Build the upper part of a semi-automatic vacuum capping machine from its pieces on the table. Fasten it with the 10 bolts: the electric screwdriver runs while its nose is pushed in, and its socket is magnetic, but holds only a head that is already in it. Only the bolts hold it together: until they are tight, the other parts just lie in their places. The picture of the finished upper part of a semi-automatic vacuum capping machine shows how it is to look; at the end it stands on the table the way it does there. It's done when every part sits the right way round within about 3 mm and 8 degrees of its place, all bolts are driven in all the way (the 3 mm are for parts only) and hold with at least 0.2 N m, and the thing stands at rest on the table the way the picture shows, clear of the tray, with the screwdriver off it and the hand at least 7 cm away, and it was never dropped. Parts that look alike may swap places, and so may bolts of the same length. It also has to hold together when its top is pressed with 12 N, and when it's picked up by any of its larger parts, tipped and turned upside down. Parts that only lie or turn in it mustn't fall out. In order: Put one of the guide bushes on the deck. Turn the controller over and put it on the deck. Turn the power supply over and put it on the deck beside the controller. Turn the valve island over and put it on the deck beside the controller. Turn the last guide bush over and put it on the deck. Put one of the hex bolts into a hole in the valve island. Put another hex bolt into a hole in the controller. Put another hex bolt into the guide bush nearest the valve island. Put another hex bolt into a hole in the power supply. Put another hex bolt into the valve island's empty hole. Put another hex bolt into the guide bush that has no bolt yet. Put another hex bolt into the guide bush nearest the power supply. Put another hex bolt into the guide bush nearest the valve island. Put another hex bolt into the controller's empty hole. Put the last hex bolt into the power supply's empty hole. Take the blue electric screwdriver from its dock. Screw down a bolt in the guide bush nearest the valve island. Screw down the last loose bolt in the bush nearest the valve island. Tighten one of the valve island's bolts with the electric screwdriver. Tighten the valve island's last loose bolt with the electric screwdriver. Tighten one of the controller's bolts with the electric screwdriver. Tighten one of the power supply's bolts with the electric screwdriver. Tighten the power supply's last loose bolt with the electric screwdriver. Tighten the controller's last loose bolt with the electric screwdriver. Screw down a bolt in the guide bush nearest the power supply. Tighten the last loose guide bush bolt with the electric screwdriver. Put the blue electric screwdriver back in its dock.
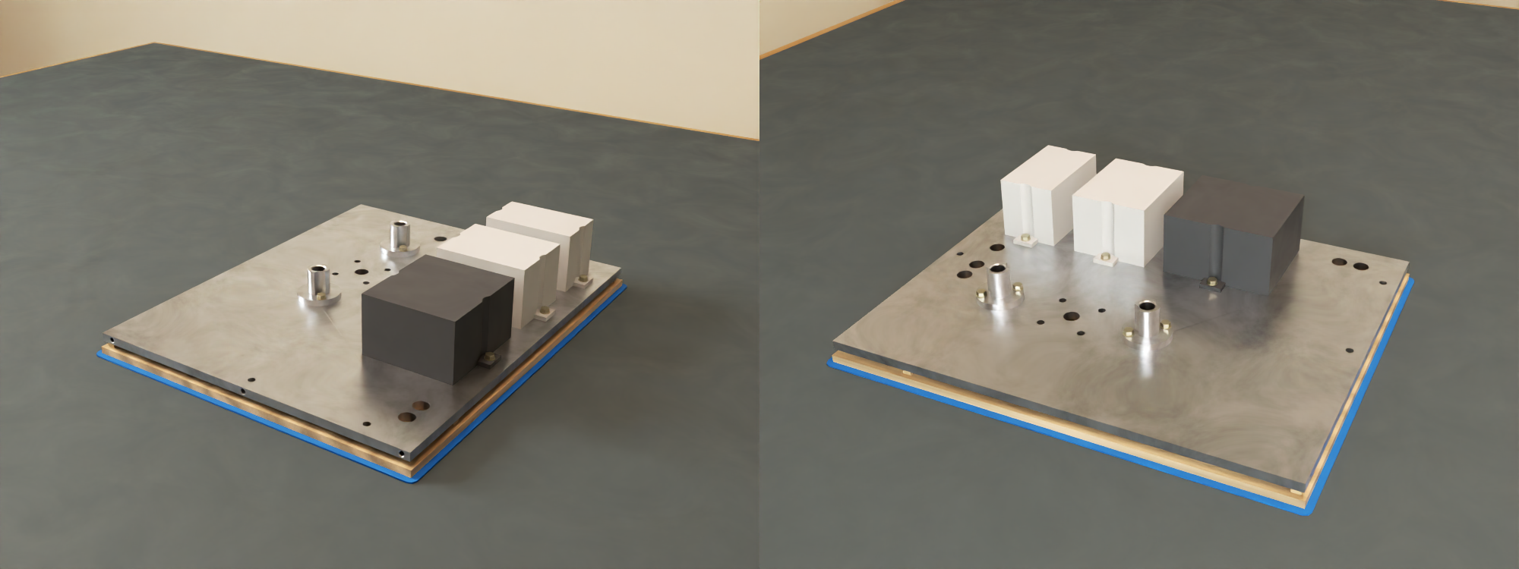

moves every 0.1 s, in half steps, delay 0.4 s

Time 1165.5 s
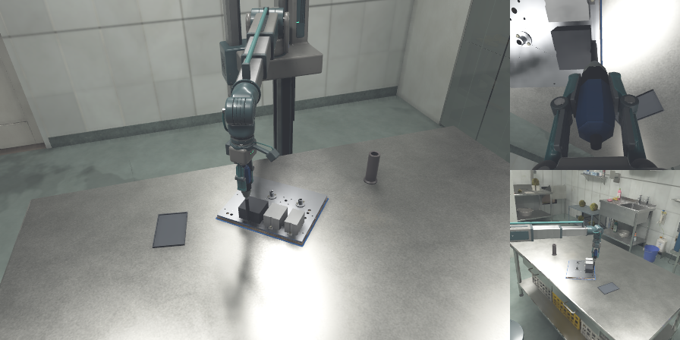C535 R486664474500600502456502410030e488607498

hold
R500510500
hold
R500510500
hold
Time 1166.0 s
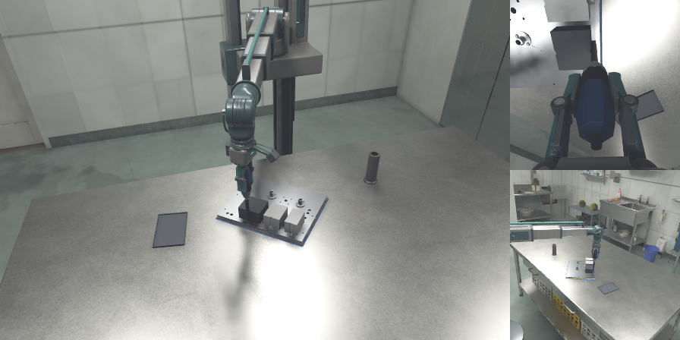C535 R486664474500600502456502410030e488608498

R500510500
hold
R500510500
hold
R502512499
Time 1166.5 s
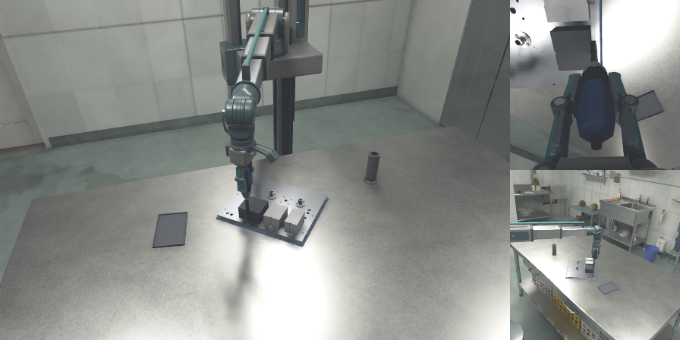C535 R486665474500600502456502410030e488608498

hold
hold
hold
R500510500
hold
